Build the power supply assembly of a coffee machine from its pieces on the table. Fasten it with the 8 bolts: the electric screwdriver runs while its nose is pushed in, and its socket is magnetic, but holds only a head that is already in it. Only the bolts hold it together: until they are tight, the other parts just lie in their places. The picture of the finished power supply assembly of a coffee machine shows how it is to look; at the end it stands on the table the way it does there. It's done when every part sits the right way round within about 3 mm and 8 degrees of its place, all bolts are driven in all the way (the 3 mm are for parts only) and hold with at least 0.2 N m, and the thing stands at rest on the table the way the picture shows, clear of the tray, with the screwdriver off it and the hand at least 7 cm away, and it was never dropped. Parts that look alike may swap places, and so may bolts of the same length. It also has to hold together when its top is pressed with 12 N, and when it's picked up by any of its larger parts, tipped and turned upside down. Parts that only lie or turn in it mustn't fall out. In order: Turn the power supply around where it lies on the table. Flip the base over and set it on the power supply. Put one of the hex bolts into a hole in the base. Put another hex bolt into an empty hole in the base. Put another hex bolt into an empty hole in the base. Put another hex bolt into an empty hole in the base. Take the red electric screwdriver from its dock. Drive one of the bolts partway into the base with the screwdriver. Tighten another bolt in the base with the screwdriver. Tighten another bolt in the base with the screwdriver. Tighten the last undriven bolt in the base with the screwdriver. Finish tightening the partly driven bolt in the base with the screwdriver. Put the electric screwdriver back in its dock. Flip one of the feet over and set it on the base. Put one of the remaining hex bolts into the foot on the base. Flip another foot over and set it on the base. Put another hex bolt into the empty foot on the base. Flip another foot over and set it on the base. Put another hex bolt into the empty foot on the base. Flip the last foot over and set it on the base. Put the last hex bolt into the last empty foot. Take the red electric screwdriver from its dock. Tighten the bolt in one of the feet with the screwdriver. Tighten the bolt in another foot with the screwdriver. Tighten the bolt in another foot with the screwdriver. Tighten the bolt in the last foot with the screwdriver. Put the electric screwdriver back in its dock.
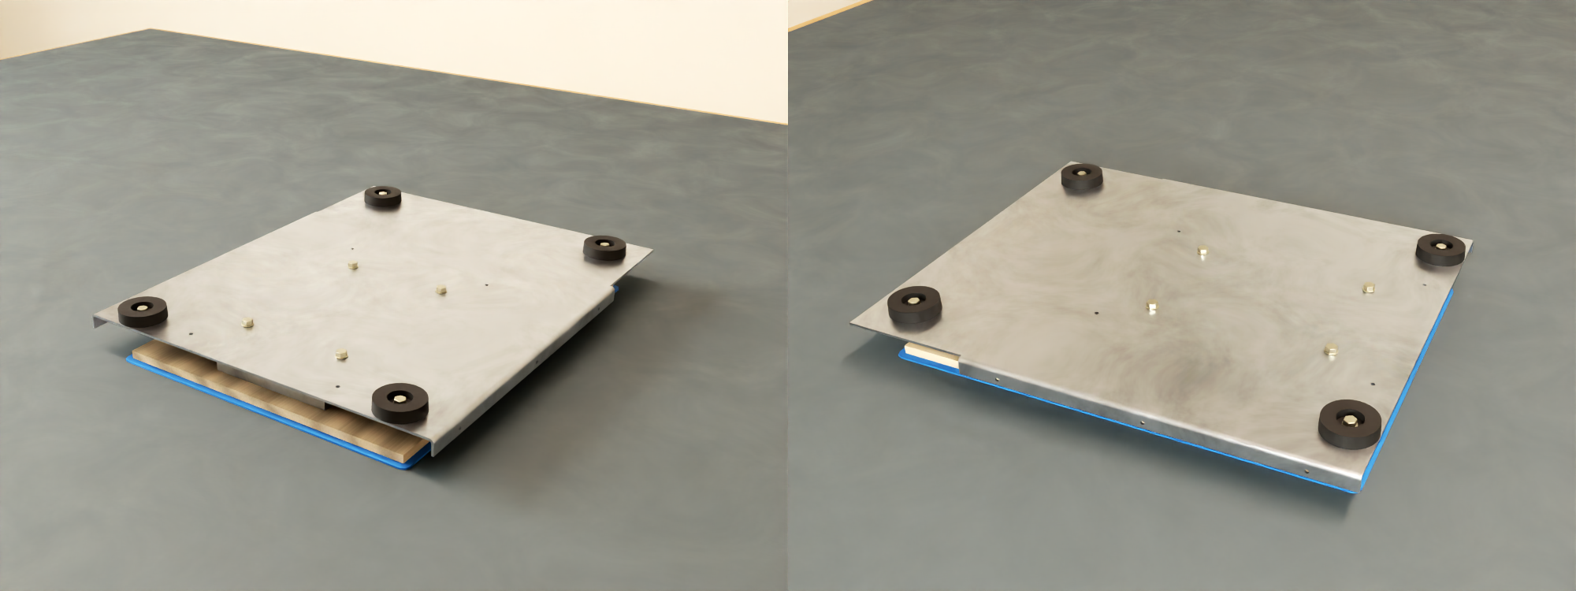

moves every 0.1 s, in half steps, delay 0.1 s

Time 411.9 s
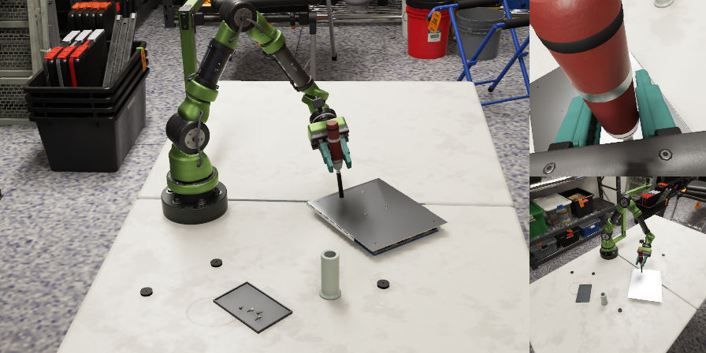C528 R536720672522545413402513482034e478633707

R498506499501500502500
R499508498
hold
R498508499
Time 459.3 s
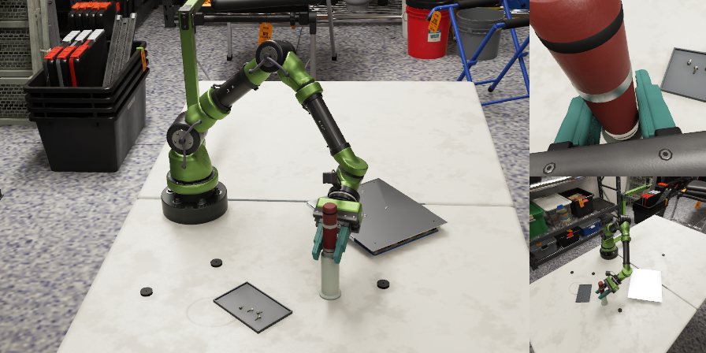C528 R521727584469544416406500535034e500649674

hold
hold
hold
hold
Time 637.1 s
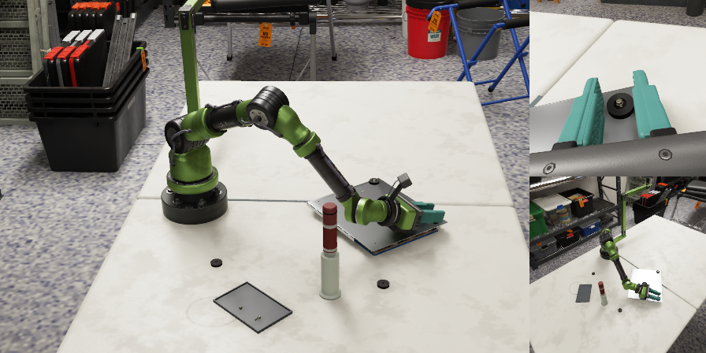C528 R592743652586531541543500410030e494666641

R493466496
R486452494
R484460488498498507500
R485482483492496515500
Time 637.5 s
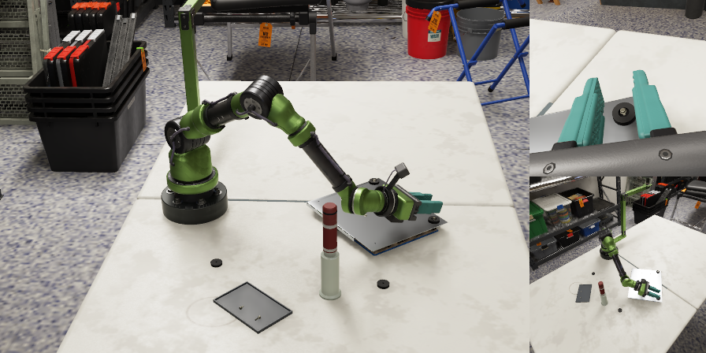C528 R590735651586531541543500410030e491660642

R486500481487494522500
R485510475485494529500
R482512472484494531500
R480514472481494530500
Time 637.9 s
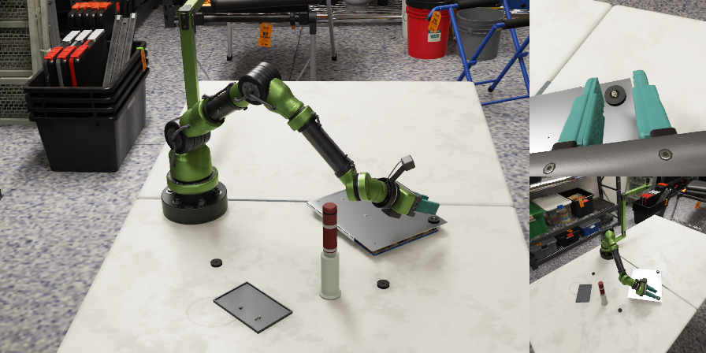C528 R586735646576550541547500412030e490654647

R480514472481494530500
R479510470482494532500
R479508470481494530500
R477510471481492530500
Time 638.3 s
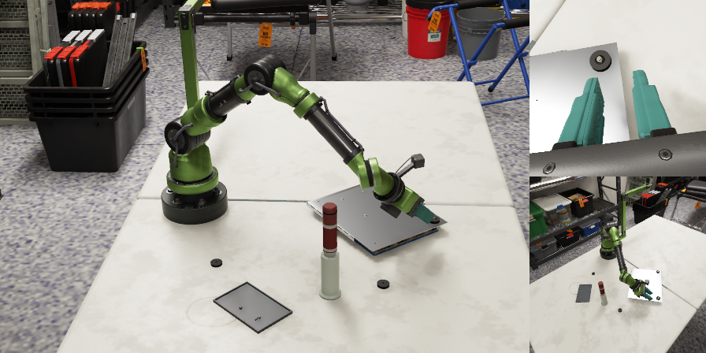C528 R582737640560572536551500414030e494652654

R477512471481492530500
R480512472481494530500
R480510472479494529500
R478508473479494529500
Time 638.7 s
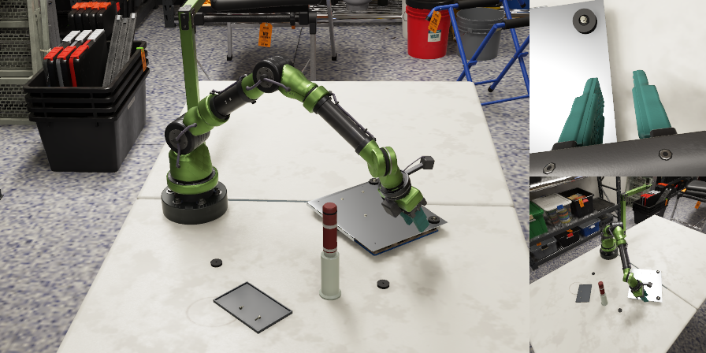C528 R577739633540588527556500417030e498654659

R477506471479494529500
R479506469479492529505
R479508469479492529500
R476508467478494527513
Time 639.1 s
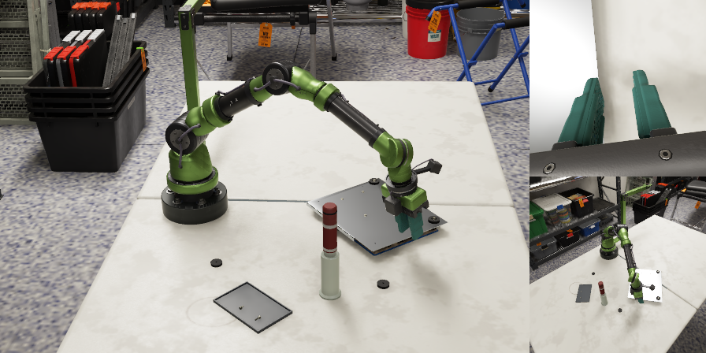C528 R572741627518597514561500421030e503657663

R476506467476494527500
R477504469476494527507
R479504469476494527500
R478504467476492527500
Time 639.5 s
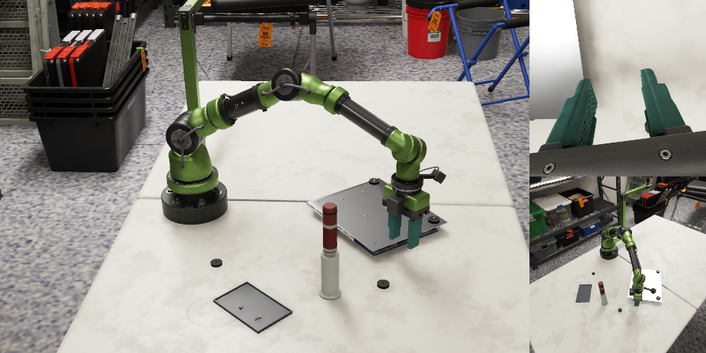C528 R567742620497600497564500424044e508663666

R478504467476492525500
R478500467476494525500
R478500467476494525500
R480500464476494525500
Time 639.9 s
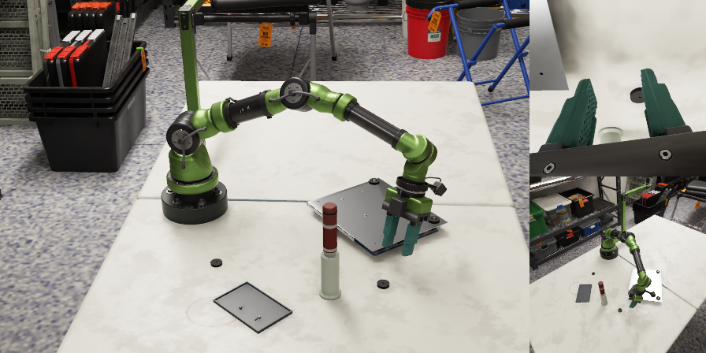C528 R562743612477595478569500427044e512670669

R482500466476494525500
R483500467473492524500
R483500467473492524500
R481500468473494524500
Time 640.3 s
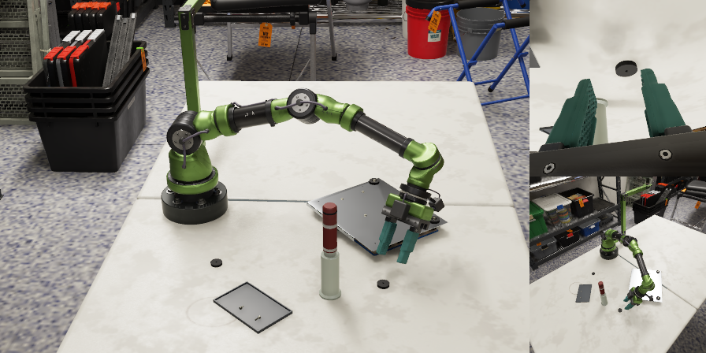C528 R557743605462583459573500431044e516678670

R481498470473494524500
R481496470473494524500
R484498473476494519500
R486502481481496516500
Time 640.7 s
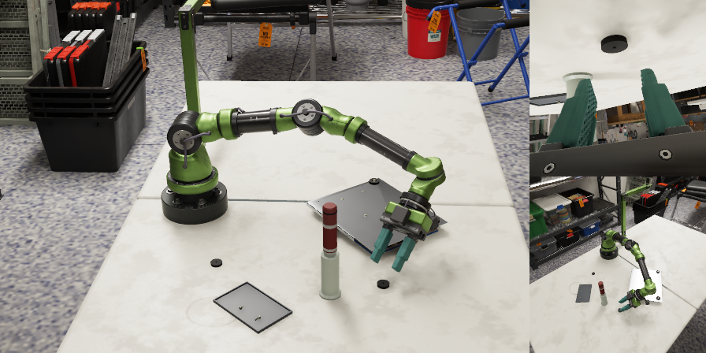C528 R553743598450565443576500435044e518686673

R490510488488498510500
R496518495
R499514498499500502500
R500506500
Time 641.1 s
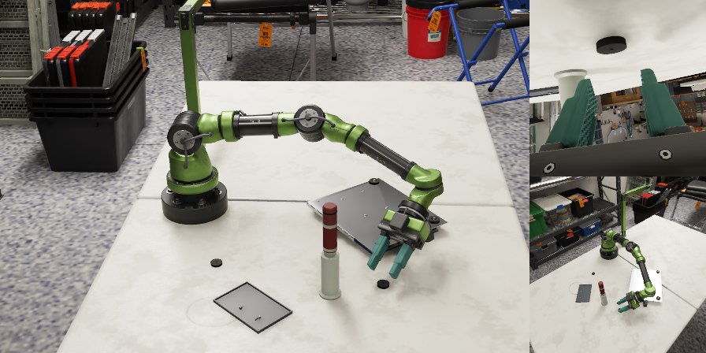C528 R551745596447557437577500436044e519691674

hold
hold
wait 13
R500506500
R499514498
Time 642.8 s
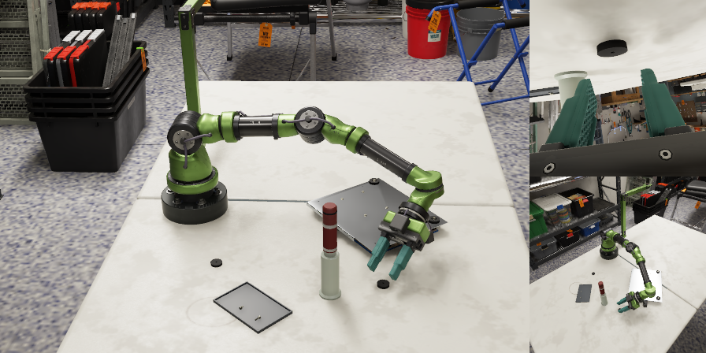C528 R551745596447557437577500436044e519692674

R499522498
R500526500500500500496
R500524500
R500516500
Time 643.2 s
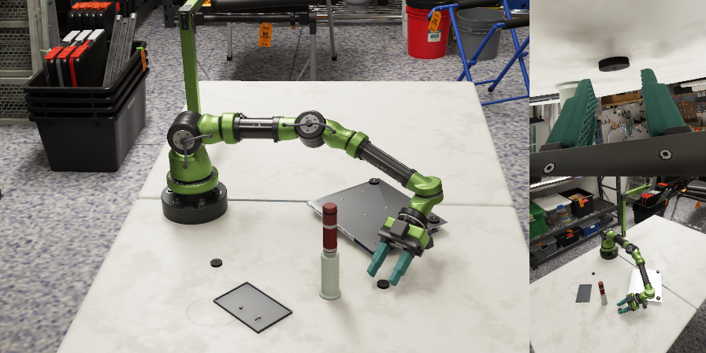C528 R551750596447557437577500436044e520695673

R502508501
hold
hold
R502502501502498499496
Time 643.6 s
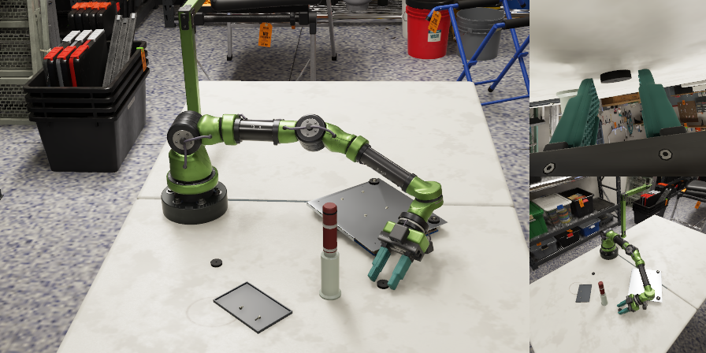C528 R551752596447557437576500435040e520696672

hold
R501502502502500499496
hold
R499502502500500500496
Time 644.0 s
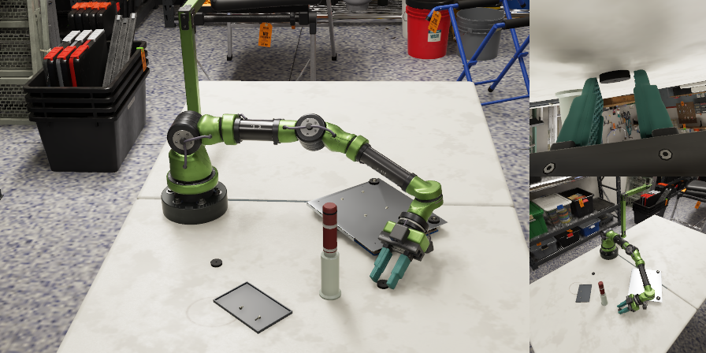C528 R552752596447557437577500436032e520696672

hold
R500502500500500500496
hold
R500502500502500499496
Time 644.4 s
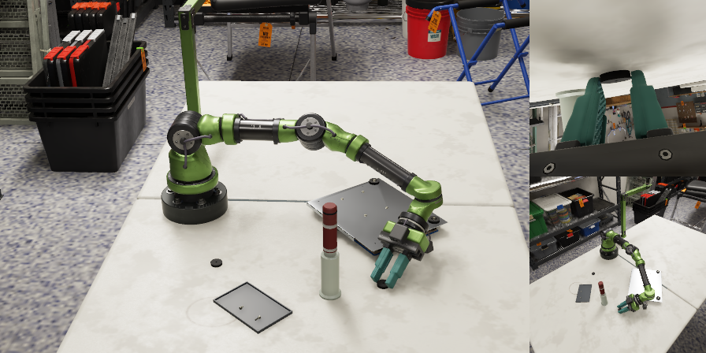C528 R552752596447557437577500436027e520696673

hold
hold
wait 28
R500494500
R501482502
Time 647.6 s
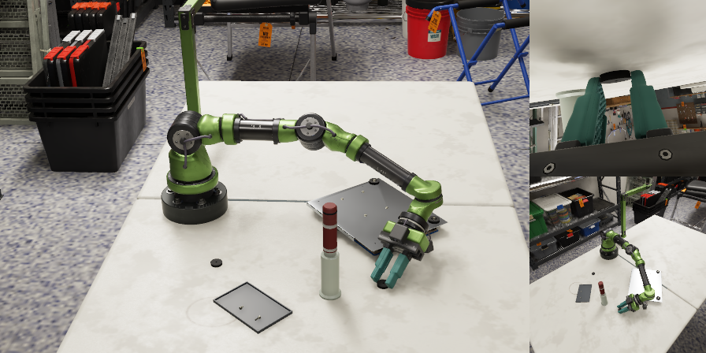C528 R552752596447557437577500436026e520696673

R496468509505502495500
R491462519510502491500
R481466536517502485500
R473474553526504480500
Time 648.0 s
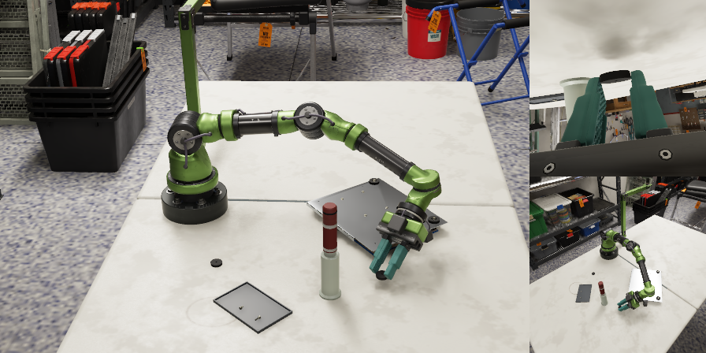C528 R551746598449562440576500435027e519688675

R469478559529506477500
R469480559527506476500
R470480556525506478500
R473482551526506480500
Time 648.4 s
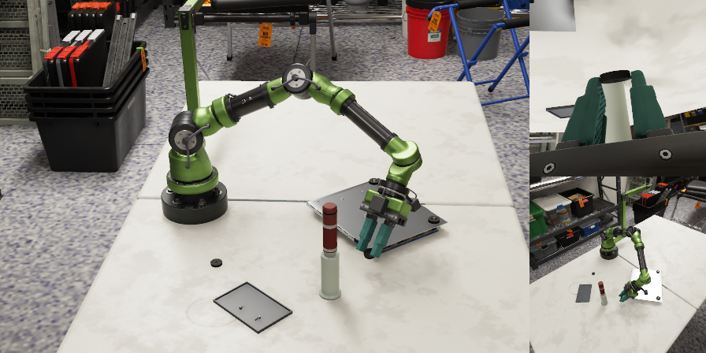C528 R545741610460580455574499433027e512665683

R469488538524504481500
R463494525520504482500
R453498519521504480500
R444500516525506477500
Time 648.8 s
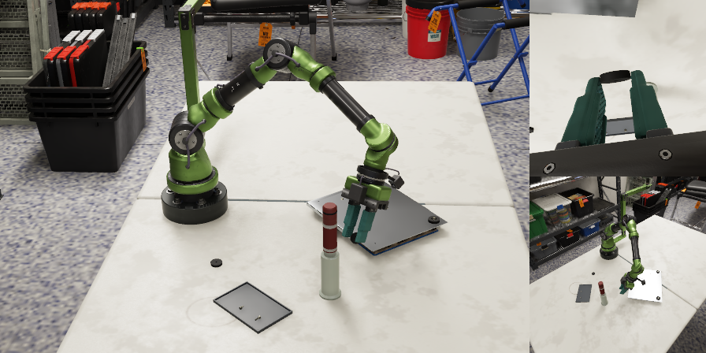C528 R538738619472592471572500430027e502650683

R442502514526506474500
R441504519526504474500
R441504520527504476500
R445500517525504477500
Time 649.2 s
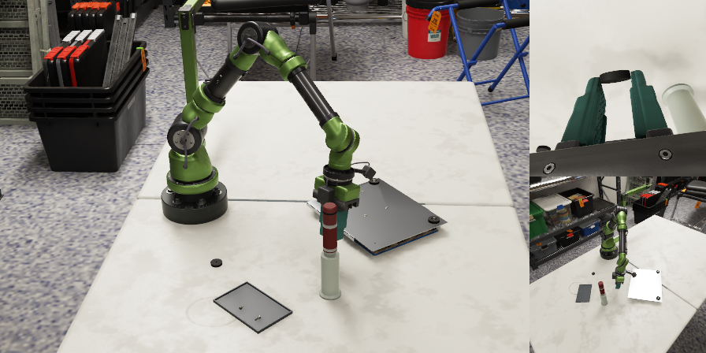C528 R525738623491599490569499428027e488638678

R454500515519504480500
R466502512517504485500
R473506501513504488500
R477508492513502486500
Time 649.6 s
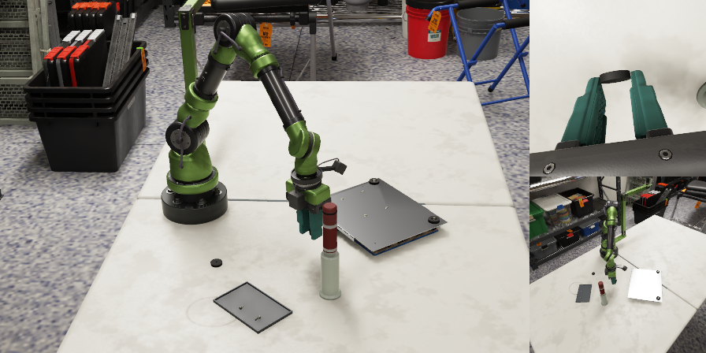C528 R515738626506600505567500425027e477632673

R474514480516502481500
R467518472521504478500
R461520465522504475500
R459520464522504473500
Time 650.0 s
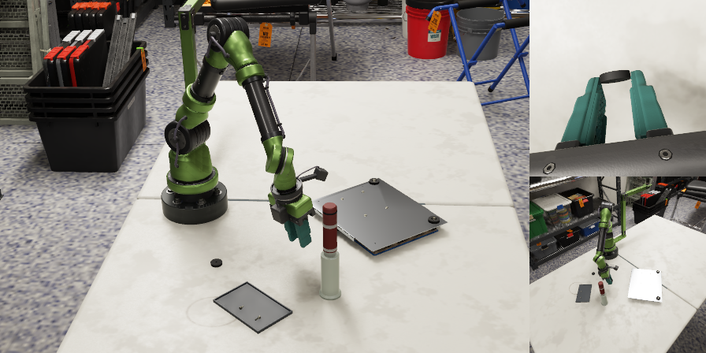C528 R508741622520597517565500424027e473633665

R462520469522504475500
R470522475519504480500
R481528484511502487500
R492532494
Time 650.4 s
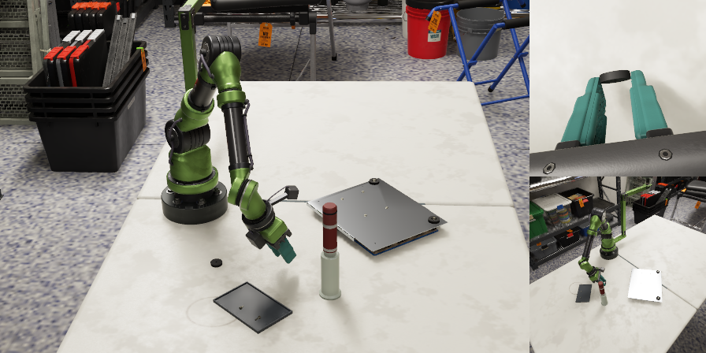C528 R500747615539586531562500421027e470640648

R498526499
R500518500
R500512500
R501508502500500500515
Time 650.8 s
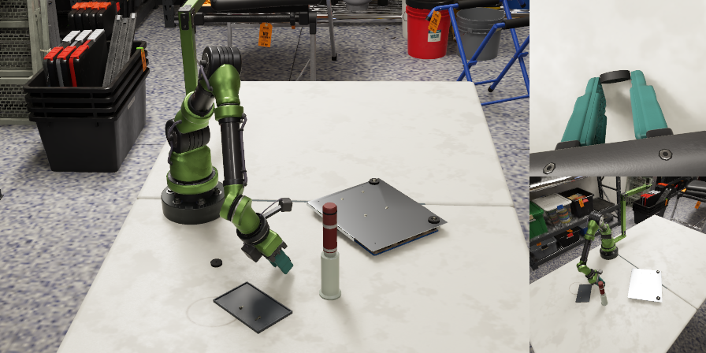C528 R499752614540586532562500422027e471642645

R501504502500500500511
hold
hold
hold
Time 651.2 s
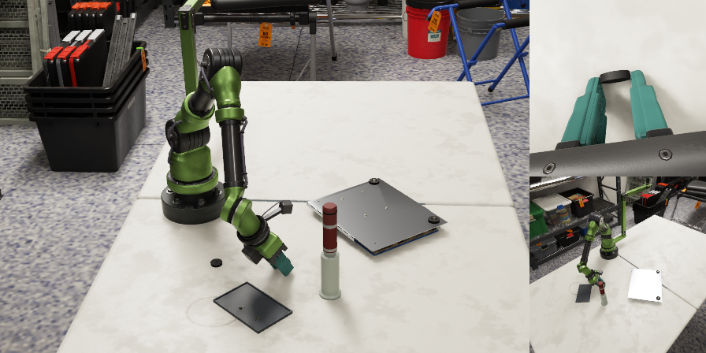C528 R499753615540586532562500422032e471642645

hold
hold
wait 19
R500500500497500505500
R501502502493500510500
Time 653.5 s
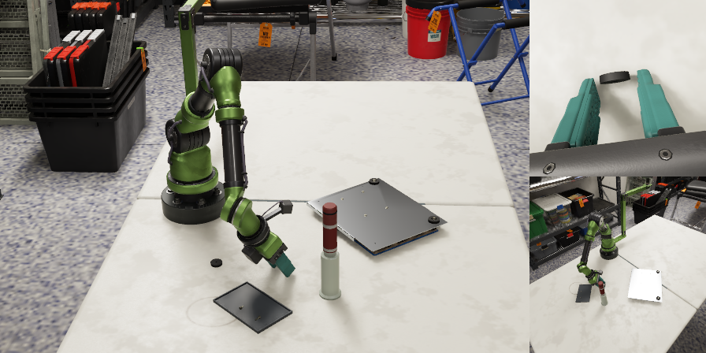C528 R499753615539587531562500422038e471642646

R502502501487500514500
R502502501483500519500
R503504503480500524500
R503502503478500527500
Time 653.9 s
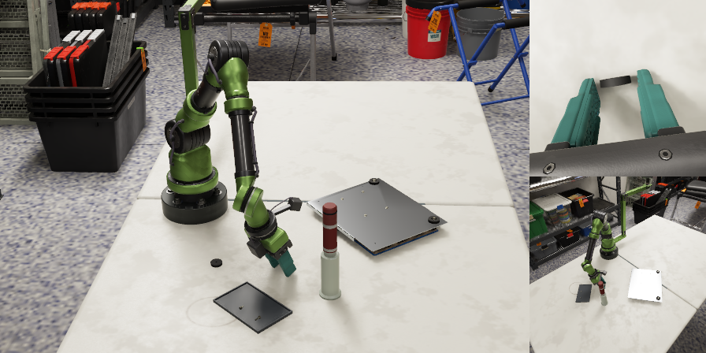C528 R500753615528593522562500422038e474640651

R502502501478500527500
R502502501478500527500
R503500503480500526500
R505498505480500524500
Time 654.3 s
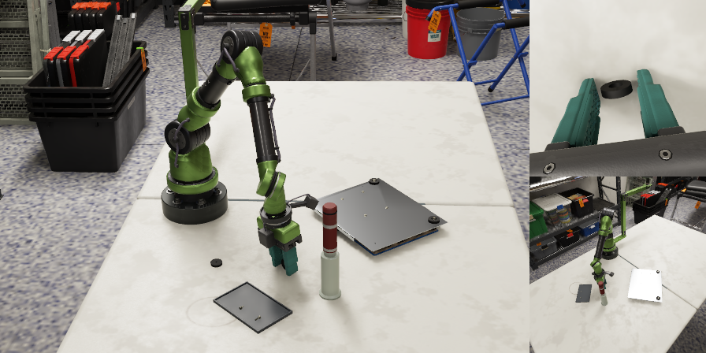C528 R500754616508599506562500422038e481638661

R507500504478500525500
R505500503478500527500
R505500503478500527500
R504498505478502527500
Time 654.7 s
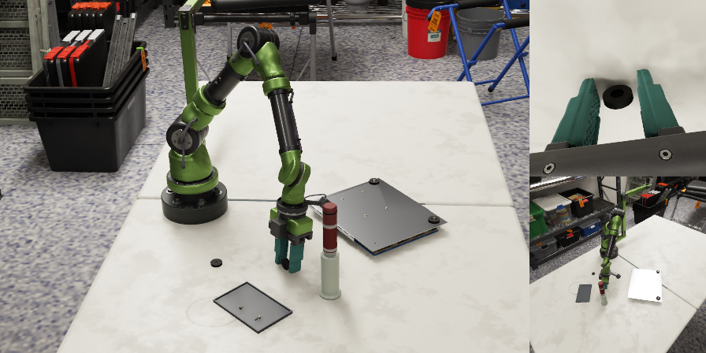C528 R502753617488599490562500422038e490640672

R504498505480500526500e540528553
R503498503483500521500
R502498501484500519500
R502498501489500513500
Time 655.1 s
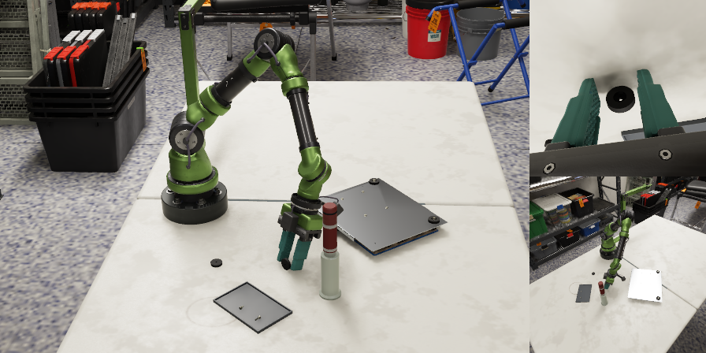C528 R502753618471593477562500421038e499646684

R502498501492500508500
R500500500495500505500
hold
hold
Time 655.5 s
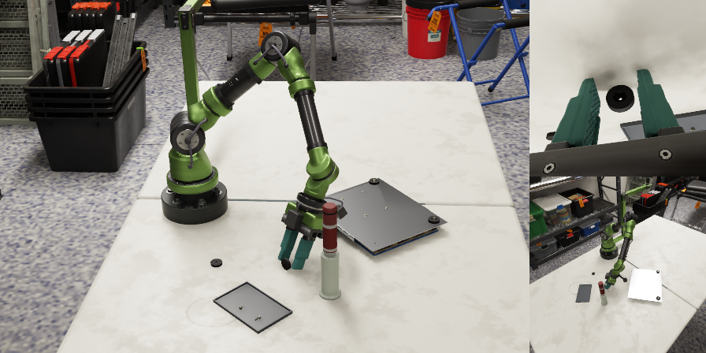C528 R503753618465589472562500421038e503650689

R501500502500500500496
hold
R500500500
R500500500500500500496
R500500500
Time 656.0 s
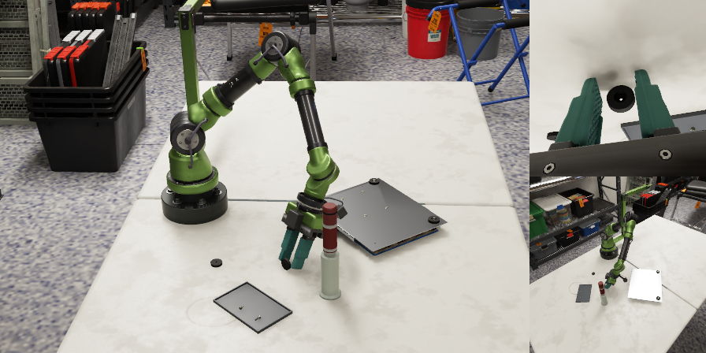C528 R503753618465589472562500421034e503650689

R500500500500500500496
hold
R500500500500500500496
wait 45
R500498500
R500490500
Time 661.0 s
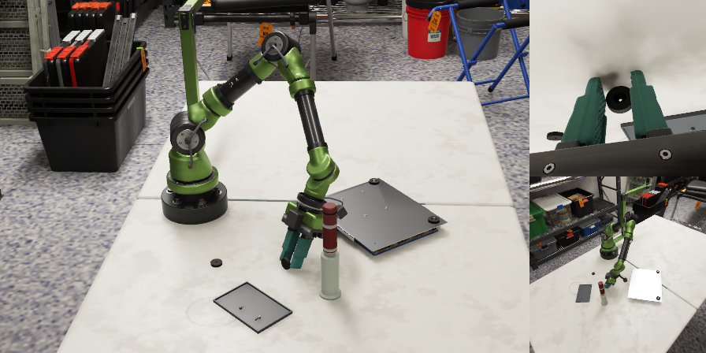C528 R503753618465589472562500421026e503650689

R501478502502500499500
R502462506507500496500
R504450513512500490500
R508452523519502484500
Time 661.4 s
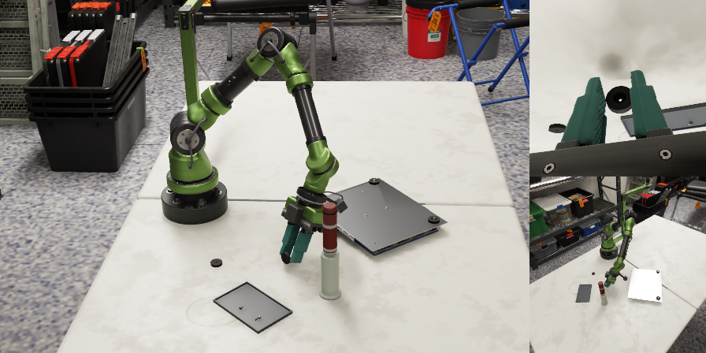C528 R503748619466590474562501422026e499646689

R513458532523502479500
R515460533527500476500
R515462531527498476500
R515462531526498474500
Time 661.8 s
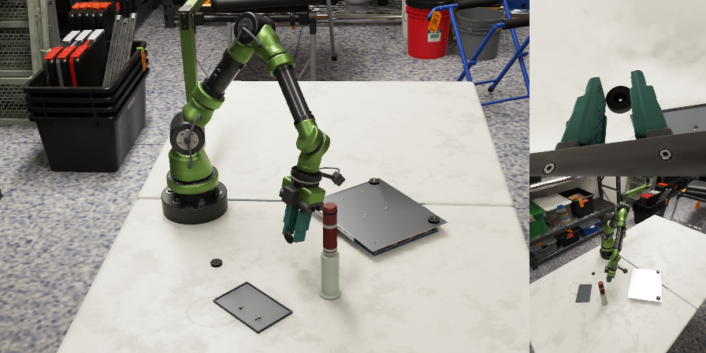C528 R506737626483598492562504422026e483634685

R515462531525498472500
R514460529524496473500
R514462529524496473500
R514472534524494475500
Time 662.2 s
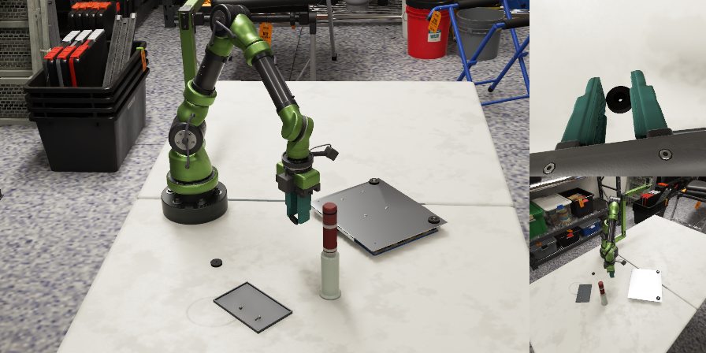C528 R509729631501600508565505424026e473629682

R514482542525492477500
R514488550527490478500
R516494556527488478500
R516496558527488478500
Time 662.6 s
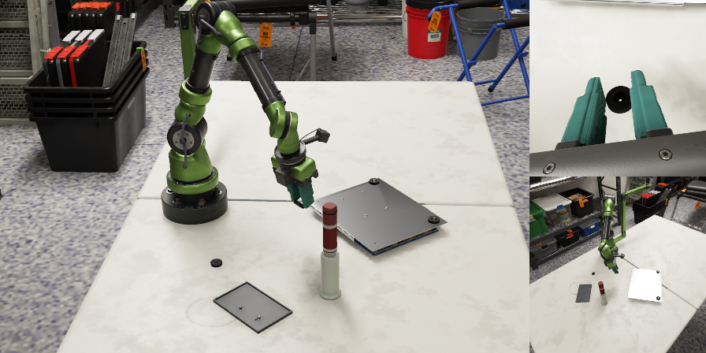C528 R512724641519594527570506429026e467627680

R515498560527488478500
R514496556525488477500
R514496552525490477500
R517496553527492476500
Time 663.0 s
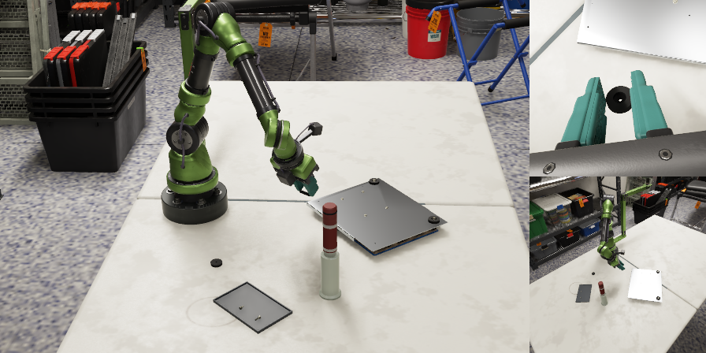C528 R516723653531583547578506437026e466627678

R517498560527492476500
R517508560527494476500
R516524556527498478500
R514546556528502480500
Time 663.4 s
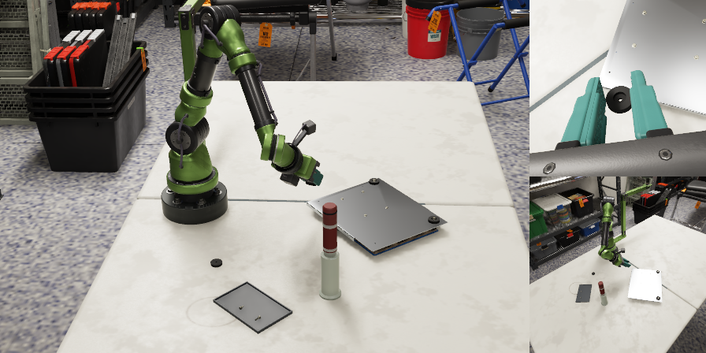C528 R520724666542565564582503443026e470629675

R514560556526504480500
R511558549520504482500
R510548537513504486500
R506538523506502492500
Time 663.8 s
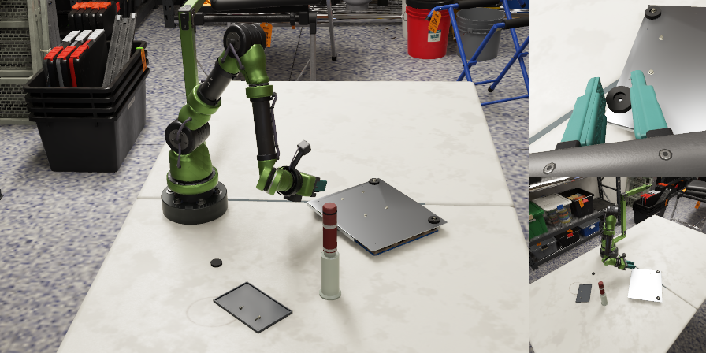C528 R523735678552545573581501442026e484638666

R503532510
R501524504500500500500
R501518502
R500512500
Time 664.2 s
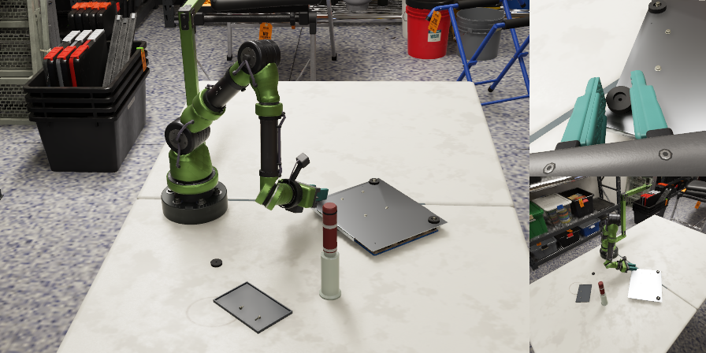C528 R524742681554541574581500441026e491645662

R500506500
hold
hold
hold
hold
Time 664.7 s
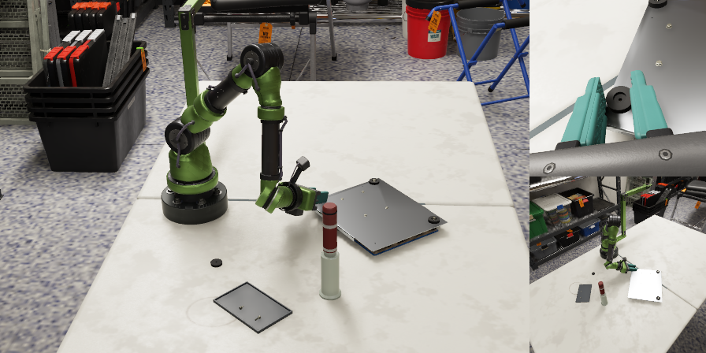C528 R524744681554541574581500441026e492646661

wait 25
R500502500
hold
R502502499
R502502499
hold
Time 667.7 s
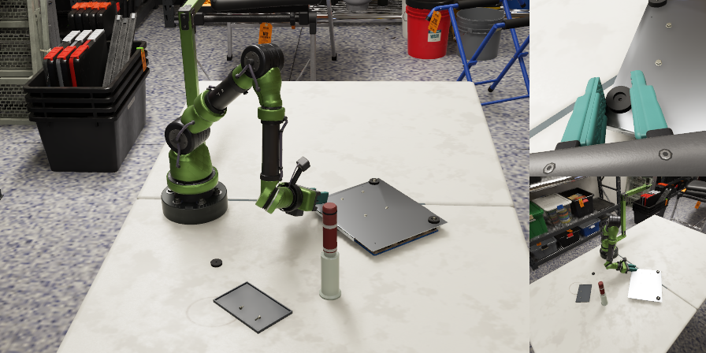C528 R524745681554541574581500441026e492646661

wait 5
R500502500500500500514
R500502500500500500511
hold
hold
hold
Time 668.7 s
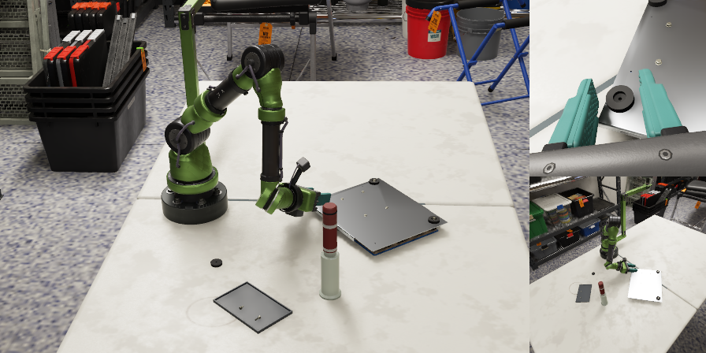C528 R524745681554541574581500441040e492647661

hold
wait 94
R500498500
R499488498
R497474497
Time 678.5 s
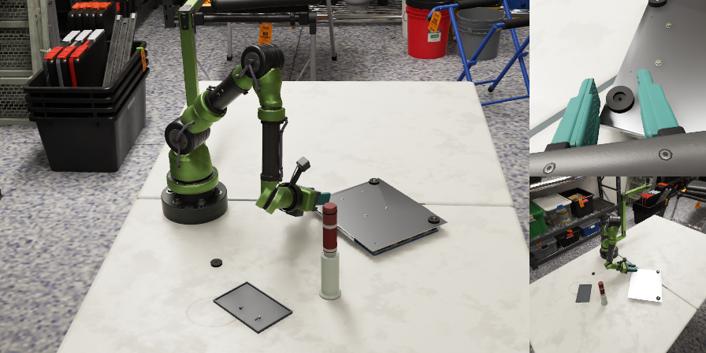C528 R524744681554541574581500441037e492646661

R493458490
R490446478498502501500
R485446454492506502500
R483450432486510502500
